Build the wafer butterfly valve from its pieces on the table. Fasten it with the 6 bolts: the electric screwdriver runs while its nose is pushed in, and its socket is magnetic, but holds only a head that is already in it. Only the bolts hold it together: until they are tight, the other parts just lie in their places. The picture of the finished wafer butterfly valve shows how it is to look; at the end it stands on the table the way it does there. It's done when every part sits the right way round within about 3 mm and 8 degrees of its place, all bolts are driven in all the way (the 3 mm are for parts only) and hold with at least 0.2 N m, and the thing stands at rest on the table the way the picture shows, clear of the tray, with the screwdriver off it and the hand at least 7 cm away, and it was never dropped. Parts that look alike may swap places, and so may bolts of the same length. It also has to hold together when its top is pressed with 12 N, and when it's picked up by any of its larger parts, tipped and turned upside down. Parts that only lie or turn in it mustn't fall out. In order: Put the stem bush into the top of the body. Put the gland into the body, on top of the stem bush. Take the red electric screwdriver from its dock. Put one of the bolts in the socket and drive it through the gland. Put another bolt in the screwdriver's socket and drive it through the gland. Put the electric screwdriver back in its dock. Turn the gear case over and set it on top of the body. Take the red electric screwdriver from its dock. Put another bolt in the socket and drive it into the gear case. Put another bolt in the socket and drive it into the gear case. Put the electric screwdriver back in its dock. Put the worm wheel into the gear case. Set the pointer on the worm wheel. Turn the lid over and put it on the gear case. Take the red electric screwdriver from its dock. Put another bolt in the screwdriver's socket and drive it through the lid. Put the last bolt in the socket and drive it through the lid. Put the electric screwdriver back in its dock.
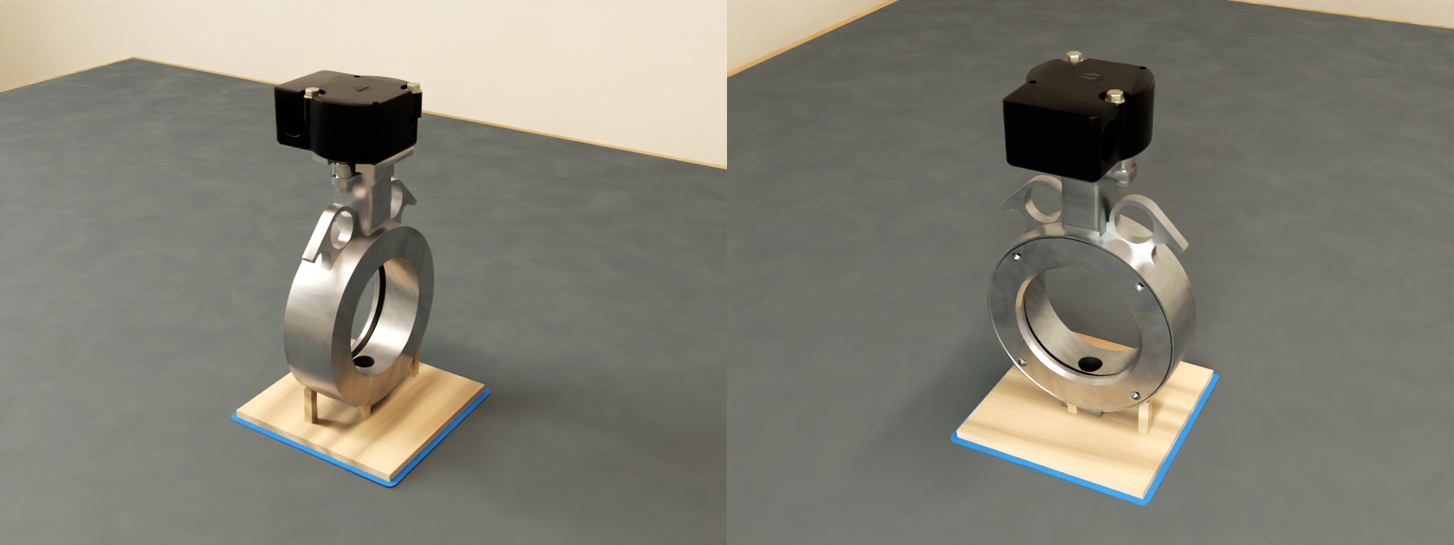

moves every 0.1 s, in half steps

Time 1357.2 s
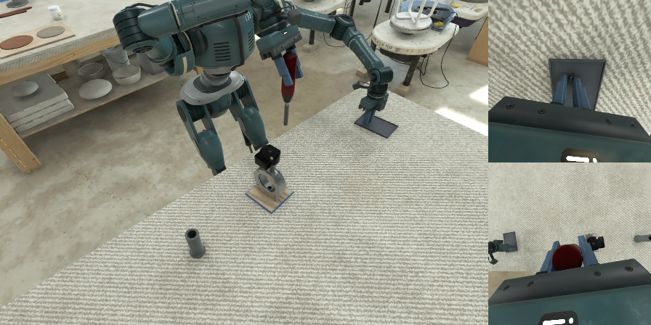C547 R528609422541586469436502423035e434572427 L620709499500600500583500556012e595637567

hold
hold
L500500500500500500496
hold
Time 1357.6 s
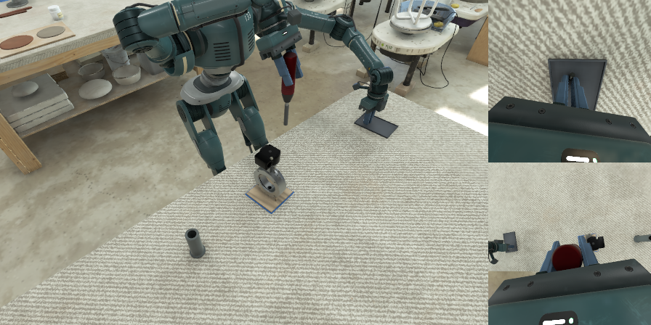C547 R528609422541586469436502423035e434572427 L620710499500600500583500556007e595637567

L500500500499500498497
hold
L500500500500500500500
hold
L500500500500500500497
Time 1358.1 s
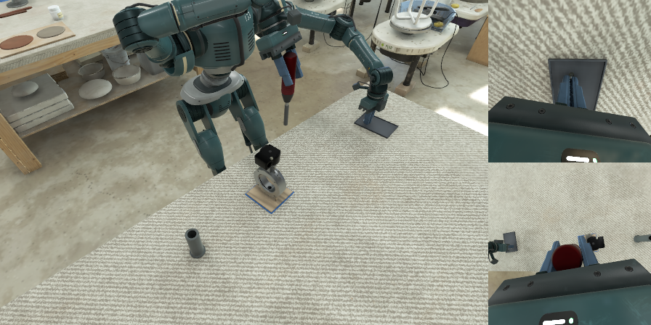C547 R528609422541586469436502423035e434572427 L620710499500600500583500556003e595637567

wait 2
L500500500500500500504
L500498500
L500486500
L500470500498498501500
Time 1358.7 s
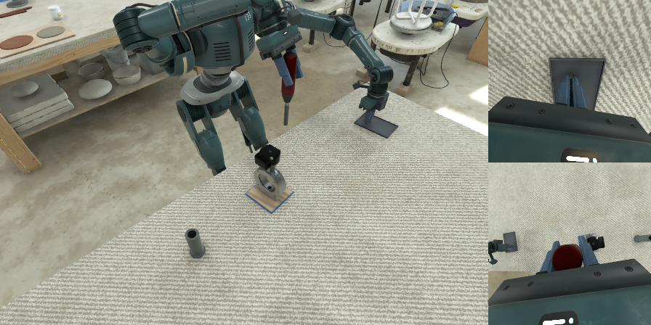C547 R528609422541586469436502423035e434572427 L620708499500600499583500557003e595636567

L491450495496494506500
L480436489494486511500
L462442473489474520500
L443456455484466529500
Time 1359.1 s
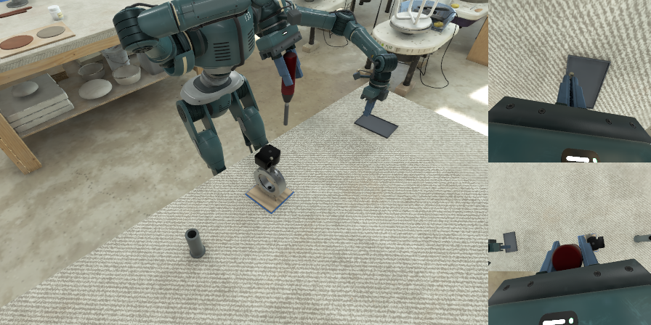C547 R528609422541586468436502423035e435572427 L613695494489599492572513568003e596633569

L429468444484462533500
L424470437487460534500
L421470436488460536500
L422468438488462538500
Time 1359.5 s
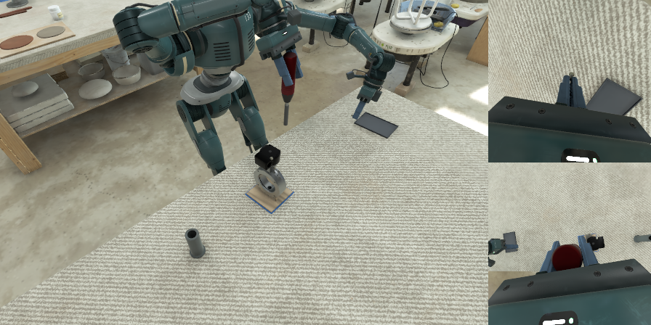C547 R528609422541586469436502423035e434572427 L596688480469592476542536583003e596635566

L419466440491464539500e499508487
L418464442493464543500
L420464444495466544500
L421466445496468545500
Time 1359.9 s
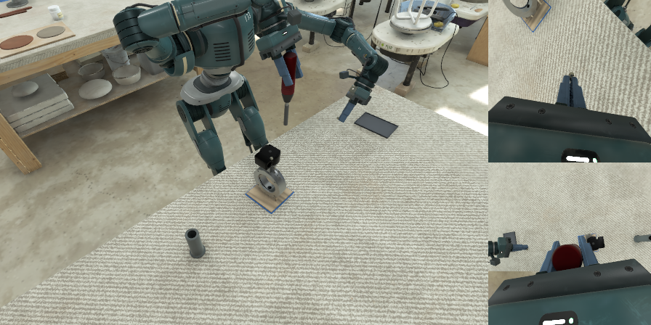C547 R528609422541586469436502423035e435573427 L578680467450577461505548588003e595638563

L422466443498468545500
L424468442501470546500
L424468442501474548500
L427466443502476549500
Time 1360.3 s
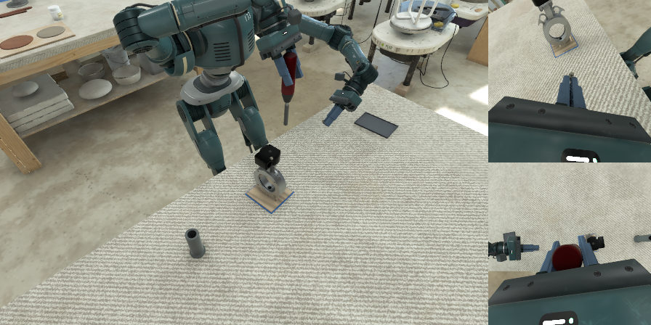C547 R528609422541586469436502423035e435572427 L561673454435556449469542585003e593644558

L427468443505478550500
L427470443506482552500
L427468443506484552500e478532461
L425466444506486552500
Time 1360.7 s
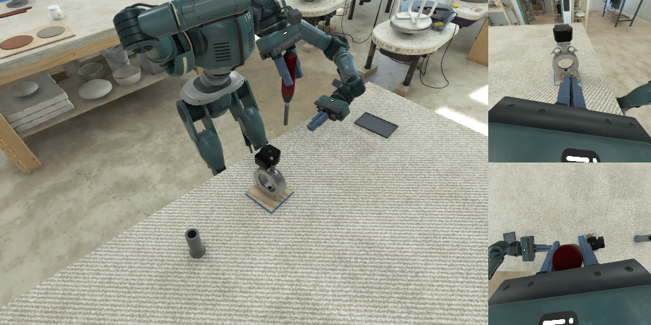C547 R528609422541586468436502423035e435572427 L544665441425531442445520581003e589651550

L426466446506488548500
L430464446506490543500
L435466448504494529500
L439470451502498514500
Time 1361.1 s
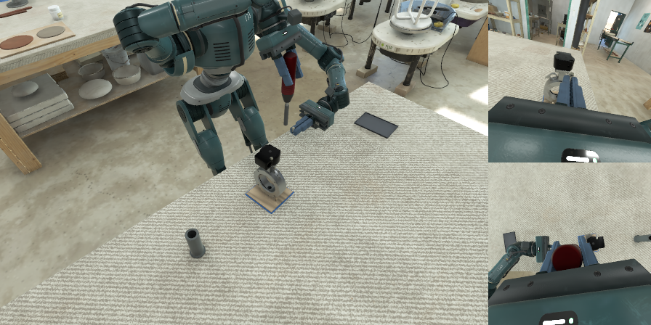C547 R528609422541586468436502423035e435572427 L529657429422512438438500578003e582657539

L453478462501498506500
L470486476
L484494489500500500500
hold
